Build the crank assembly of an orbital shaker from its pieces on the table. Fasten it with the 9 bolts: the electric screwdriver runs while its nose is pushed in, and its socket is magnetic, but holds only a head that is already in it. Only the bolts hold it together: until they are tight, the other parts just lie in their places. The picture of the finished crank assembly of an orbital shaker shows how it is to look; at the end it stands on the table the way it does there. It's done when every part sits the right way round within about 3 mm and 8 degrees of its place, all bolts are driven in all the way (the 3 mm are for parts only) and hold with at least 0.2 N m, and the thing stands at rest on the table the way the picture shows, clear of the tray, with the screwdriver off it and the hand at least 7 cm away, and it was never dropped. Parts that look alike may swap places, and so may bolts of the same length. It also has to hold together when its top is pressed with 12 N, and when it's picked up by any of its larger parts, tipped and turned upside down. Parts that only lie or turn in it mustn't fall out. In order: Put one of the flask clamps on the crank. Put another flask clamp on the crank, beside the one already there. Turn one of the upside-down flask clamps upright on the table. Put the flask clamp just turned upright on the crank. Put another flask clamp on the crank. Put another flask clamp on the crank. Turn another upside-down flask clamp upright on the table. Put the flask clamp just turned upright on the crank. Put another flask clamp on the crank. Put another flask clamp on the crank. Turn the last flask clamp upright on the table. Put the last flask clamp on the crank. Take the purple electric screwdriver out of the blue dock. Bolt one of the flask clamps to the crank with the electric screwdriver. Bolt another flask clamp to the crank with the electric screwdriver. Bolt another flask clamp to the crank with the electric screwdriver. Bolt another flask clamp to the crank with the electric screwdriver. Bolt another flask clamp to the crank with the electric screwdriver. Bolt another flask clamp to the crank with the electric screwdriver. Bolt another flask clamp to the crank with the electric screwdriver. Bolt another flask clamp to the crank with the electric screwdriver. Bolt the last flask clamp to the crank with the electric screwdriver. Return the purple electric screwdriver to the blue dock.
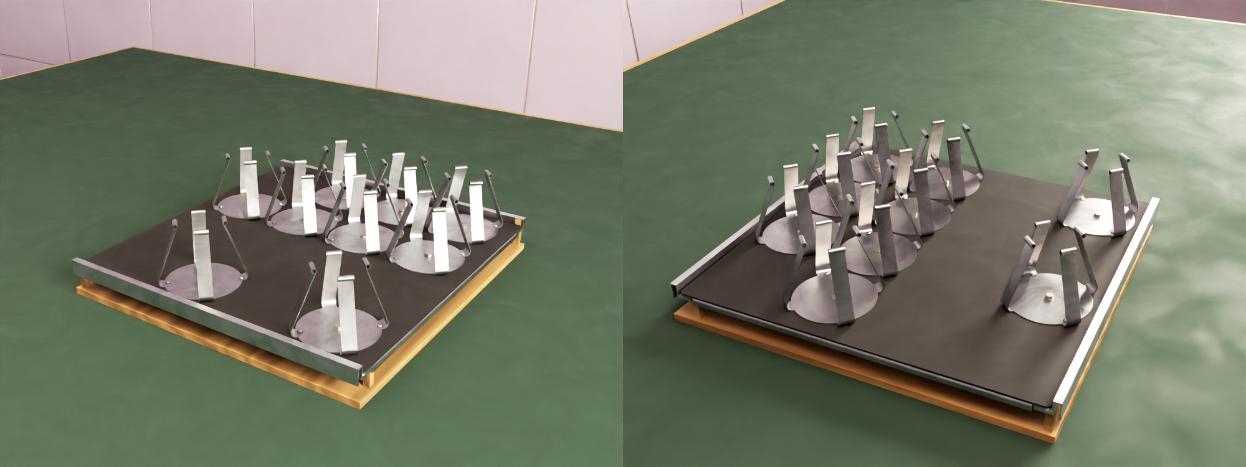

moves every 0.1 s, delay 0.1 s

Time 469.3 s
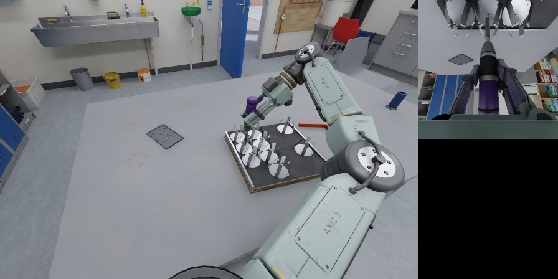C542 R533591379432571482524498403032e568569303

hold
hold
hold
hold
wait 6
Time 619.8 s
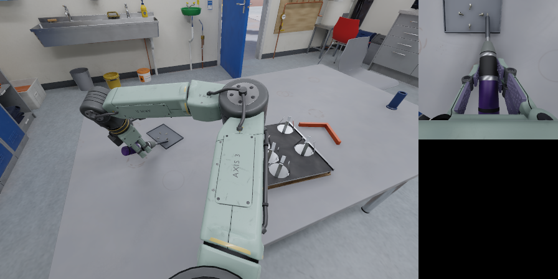C542 R437620371511594531575513435032e517552331

R502500503
R503500503
R504499505
R504499506
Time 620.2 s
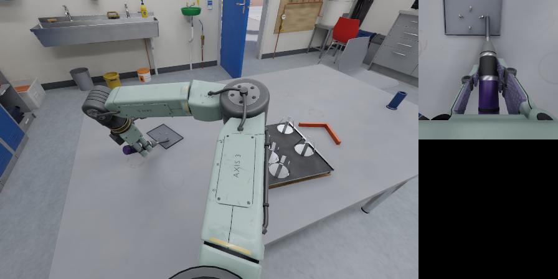C542 R438620372511594531575513435032e518552331

R505500508
R507500508
R507500509
R507500509
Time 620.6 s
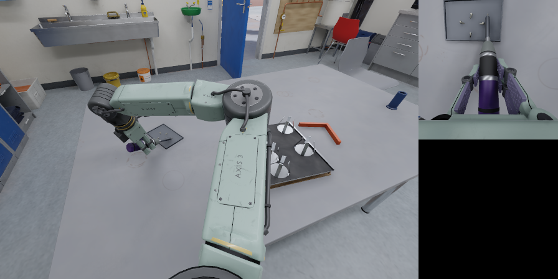C542 R440620375511594531575512435032e519552330

R507500509
R507500508
R505500507
R503500505
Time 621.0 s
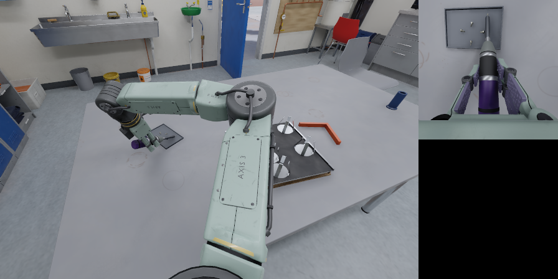C542 R443620379511594531575512435032e521553330

R502500503
R502500502
R501500502
R501500502
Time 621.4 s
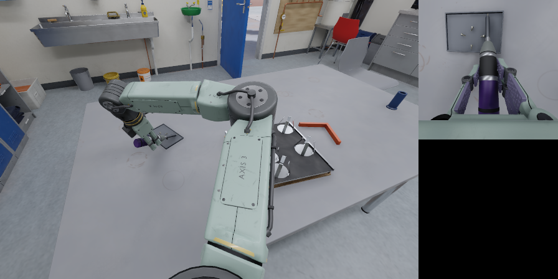C542 R444620381511594531575513435032e522553330

R501499501
R501499501
R501499501
R501499501
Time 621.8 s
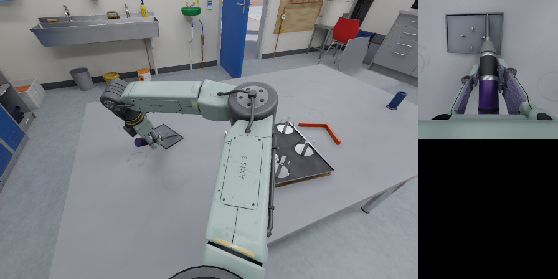C542 R445620382511594531575513435032e522553330

R501499501
hold
hold
hold
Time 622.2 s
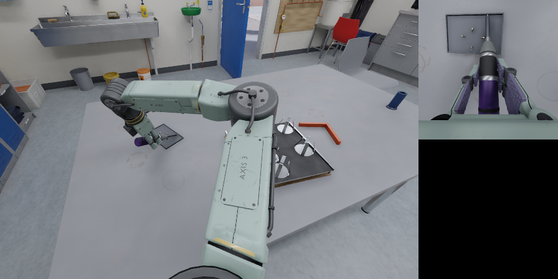C542 R445619382511595530575512435032e522553330

hold
hold
hold
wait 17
R501497500
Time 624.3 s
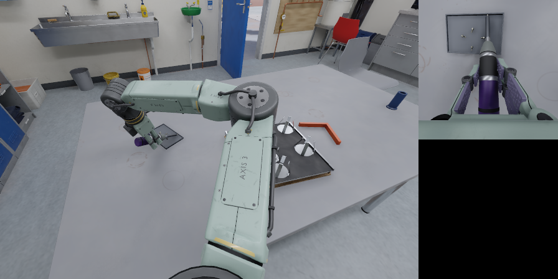C542 R445619382511595530575512435032e522553330

R500491498
R504483498499502501500
R514473500496505504500
R528467502493507508500
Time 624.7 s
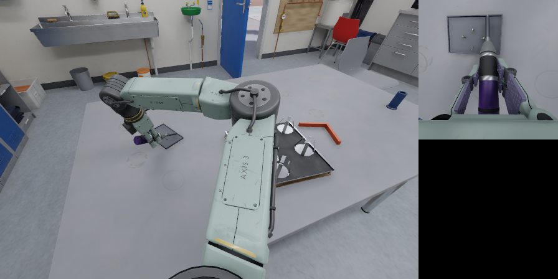C542 R446616381511595530574512434032e523551329

R536466504491509510500
R541466506489511511500
R543469506489511511500
R546468506489511512500
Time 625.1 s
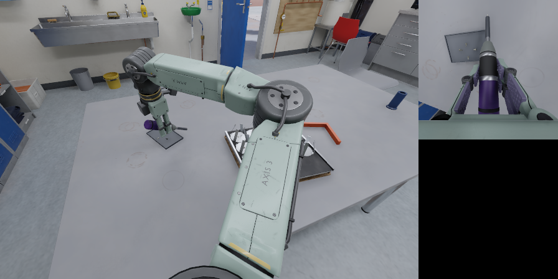C542 R459602383500599516563513423032e535550324

R546469506489511511500e525506487
R547469507489511511500
R548471506489511511500
R549472505490511511500
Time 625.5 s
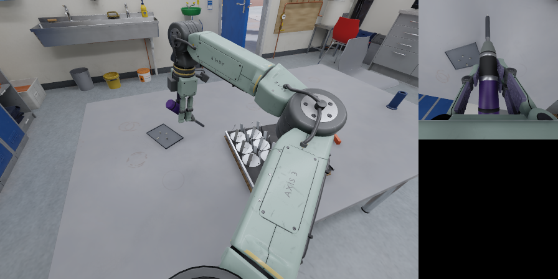C542 R479589385484599501547509412032e546551318

R549476504491511511500
R550480504492511511500
R552483503493510512500
R553486500495509513500
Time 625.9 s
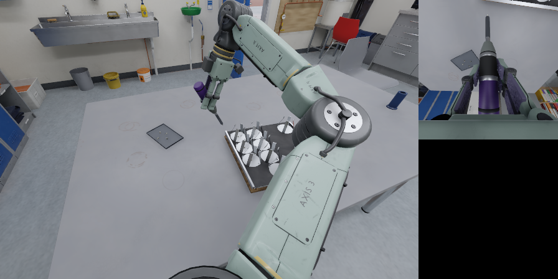C542 R500579387467594492531503405032e553552313

R553490498496509513500
R554493496497510513500
R555496495497510513500
R555497494497509513500e514506487
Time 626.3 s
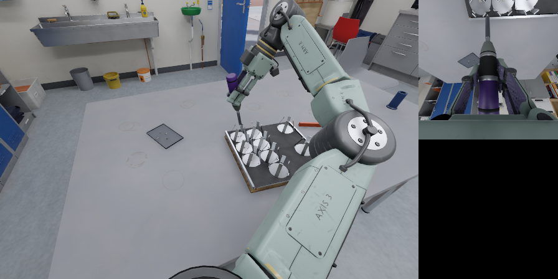C542 R523574386447585492517502401032e561556307

R554498495497509513500
R546504497497508511500
R535518498498506508500
R521529498499504505500
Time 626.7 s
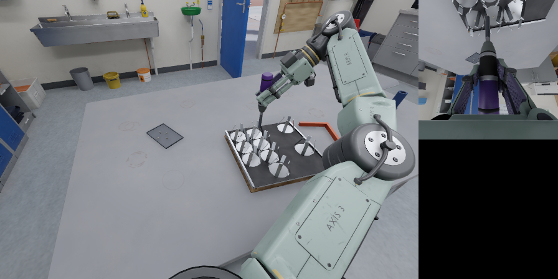C542 R546574384431573497503499400032e566560303

R510534499
R503529500
R499519500
R499509499
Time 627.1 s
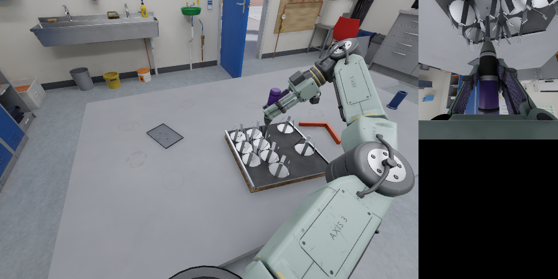C542 R551587383428569499500498400032e570568301

R500504500
R501502500
hold
R500499500
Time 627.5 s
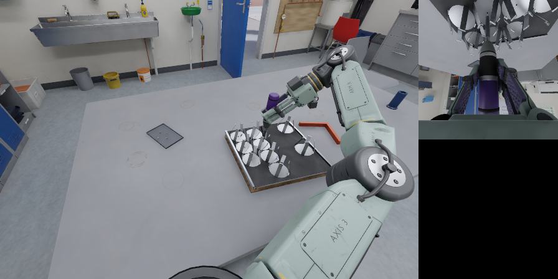C542 R551590383428569499500498400032e571570300

hold
hold
hold
hold
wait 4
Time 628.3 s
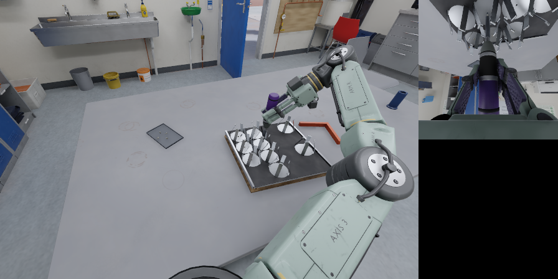C542 R551590383428569499500498400032e571570300

hold
hold
hold
hold
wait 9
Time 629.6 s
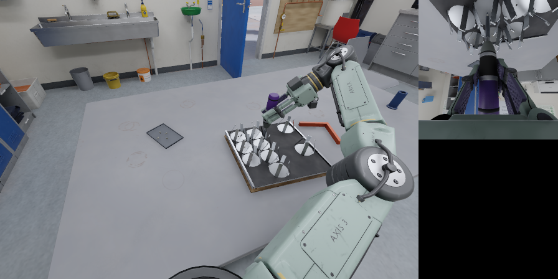C542 R551590383428569499500498400032e571570300

hold
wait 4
R500501500
R500503500
R501504500
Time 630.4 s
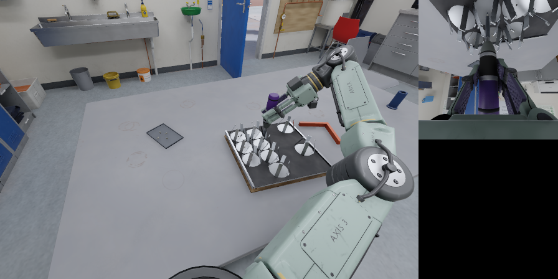C542 R551590383428569499500498400032e571570300

R501503500
R500502500
R500502499
hold
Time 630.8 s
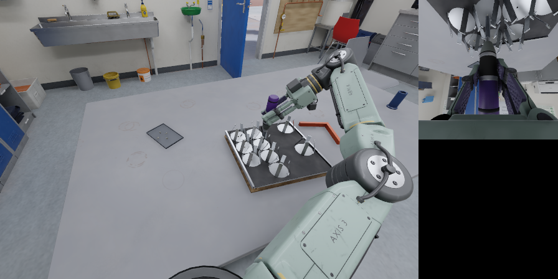C542 R551592384428569499500498400032e571571300

R500500500
hold
hold
hold
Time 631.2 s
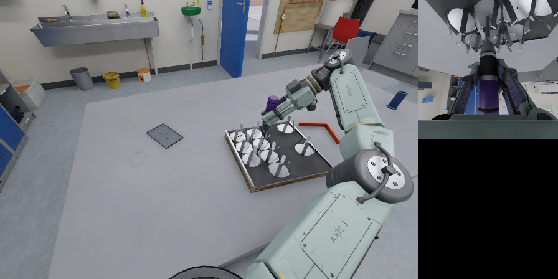C542 R551592383428569499500498400032e571571300

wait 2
R501500500
R501502500
R500504500
R499505500
R499506500
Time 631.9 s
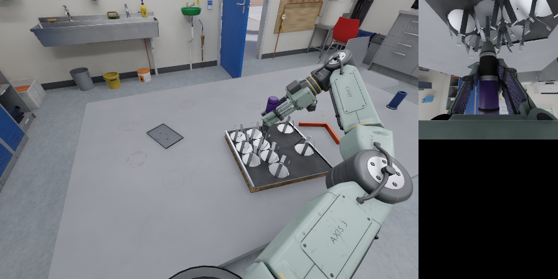C542 R552593384428570499500499400032e571571300

R500506500
hold
R501505500
R501505501
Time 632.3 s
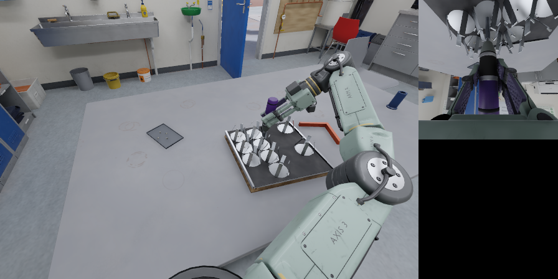C542 R551594384428569499500499400032e571572300

hold
R500505501
R499505501
hold
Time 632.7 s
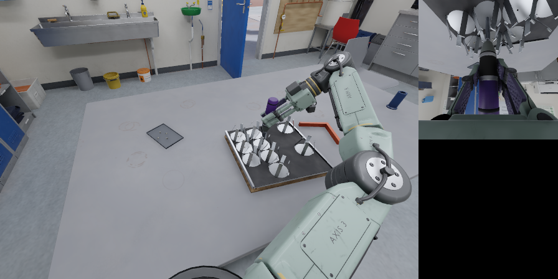C542 R552594384428569499500498400032e571572300

R499505501
hold
R499505500
hold
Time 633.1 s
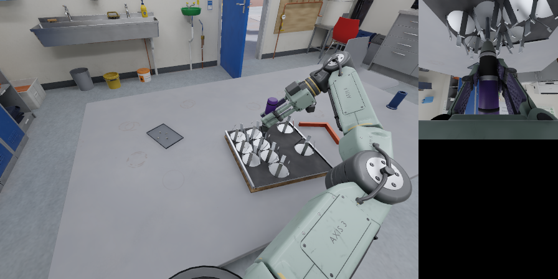C542 R551594384428570499500498400032e571572300

R500505500
R501505500
hold
hold
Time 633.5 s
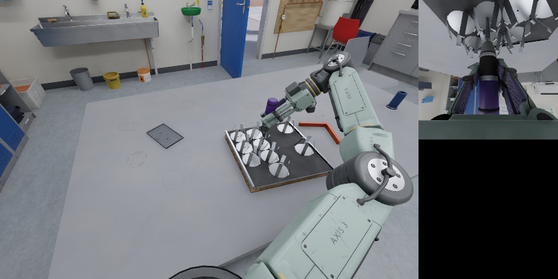C542 R551594384428569499500499400032e572572299

R500505501
hold
R500505502
R499505501
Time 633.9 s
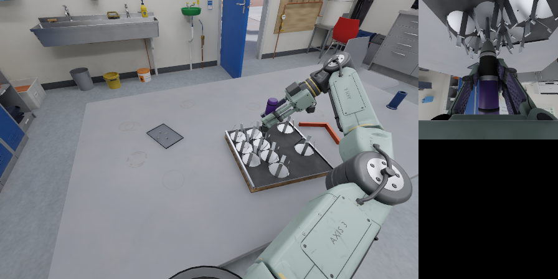C542 R551594384428569499500498400032e571572300

hold
R499505500
hold
hold
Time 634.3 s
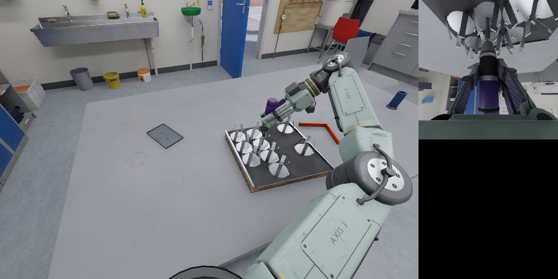C542 R551595384428570499500499400032e571572300

hold
R500505501
hold
hold
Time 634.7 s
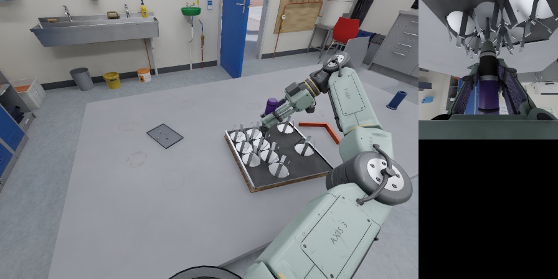C542 R551595384428570499500498400032e572572300

R500505501
hold
hold
hold
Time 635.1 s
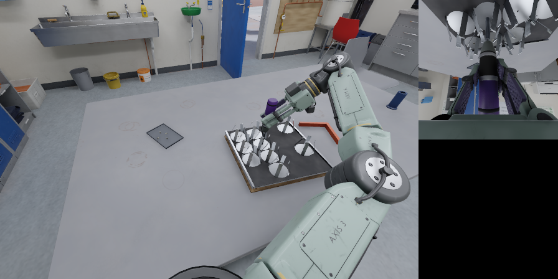C542 R551595384428569499500498400032e571572300

hold
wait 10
R500502500
R500499500
R500493500
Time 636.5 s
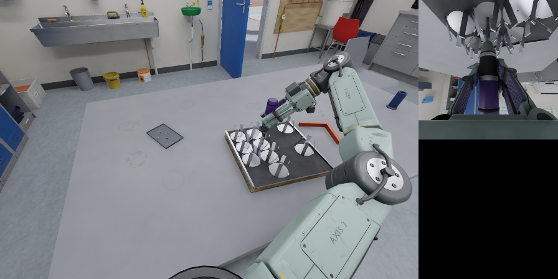C542 R551594384428569499500498400032e571572300

R501486500
R501482499
R500485499
R500492500
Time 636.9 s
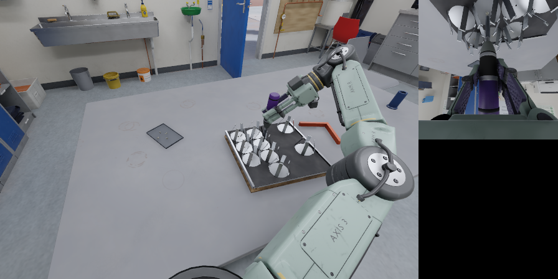C542 R552589383428570499500498400032e571569300

hold
hold
hold
hold
R500499500
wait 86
R500498500
R500493500
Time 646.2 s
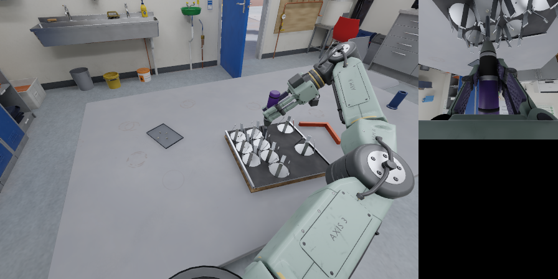C542 R552588383428569499500498400032e570568300

R500485501
R498472500500499499500
R495464500500497497500
R486471499501493493500
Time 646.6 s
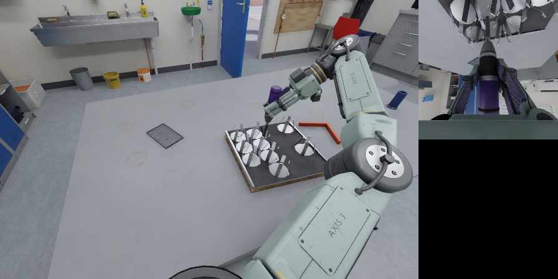C542 R551582384428570499500498400032e568565302

R477484501501489489500
R474495500501487488500
R473499497502486488500
R473501495503486488500
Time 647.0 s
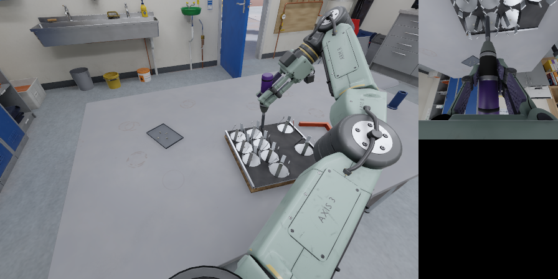C542 R543574384439579490514498401032e562556307

R473502494503486487500
R475503494503486488500
R476503493503486489500
R477504491504486489500
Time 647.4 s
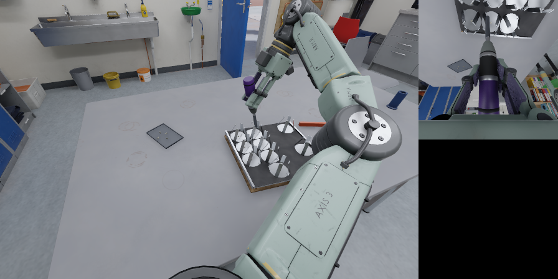C542 R532575381458589483534498406032e560552307

R477505491505486489500e500489495
R479505489506485490500
R480505489506485491500
R481506489506485492500
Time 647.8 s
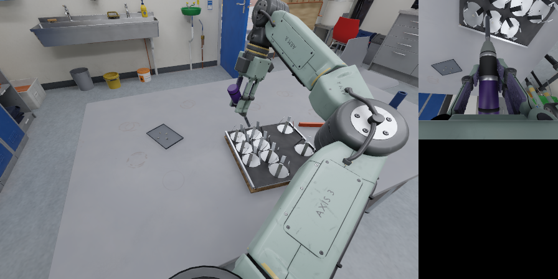C542 R522578378477596482553497415032e559549306

R483505488506484493500
R485505488506484494500
R486506487507484494500
R488505489506483496500
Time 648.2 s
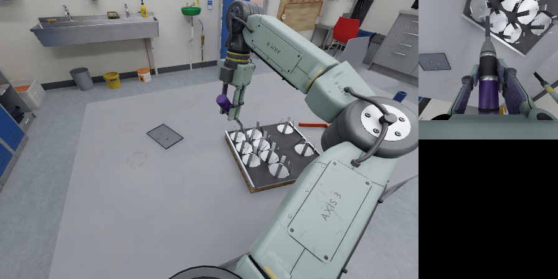C542 R515581373492599488571497430032e560547304

R489504490505482497500
R491503491504482498500
R493504492504482499500
R496504494502482500500
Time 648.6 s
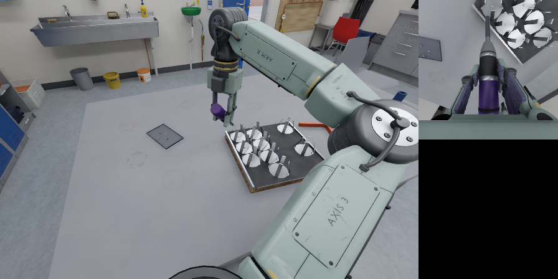C542 R510583368500600496587498451032e562547302

R496504497501482500500
R496504499500482500500
R496504499500481499500
R497504500500481499500e499497499
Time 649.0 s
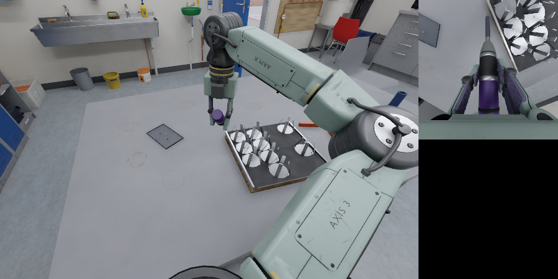C542 R508586367500600498597499476032e564550302

R498504501500481500500e498494497
R498504503500482500500
R497504504500482500500
R497505504501481500500
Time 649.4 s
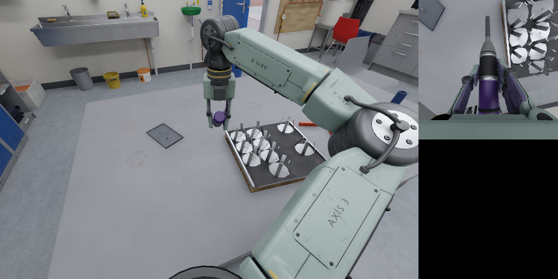C542 R507587367502600498600498504032e563548302

R497505506501481500500
R497504508500481500500
R497504509500481500500
R496504509500482500500e495494503
